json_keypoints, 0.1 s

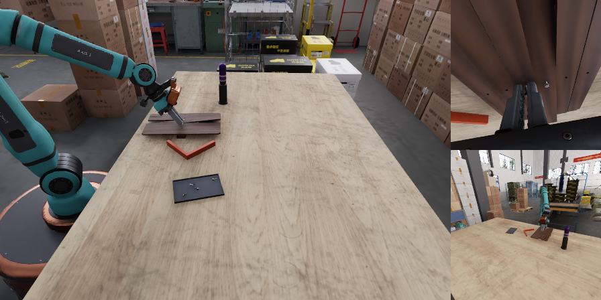R 541 81 40, 51 -6 -86, 13 99 1, 6. Base. Camera 601 -898 572, 10 81 -58, 99 -14 -1
{"arm": {"points": [479.0, 88.4, 143.2, 538.8, 67.8, 40.4, 542.3, 93.6, 40.5]}, "base": [0.0, 0.0, 0.000]}

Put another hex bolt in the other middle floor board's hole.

{"arm": {"points": [480.2, 89.6, 142.2, 540.2, 71.8, 39.3, 542.9, 91.7, 39.4]}, "base": [0.2, -0.1, 0.000]}
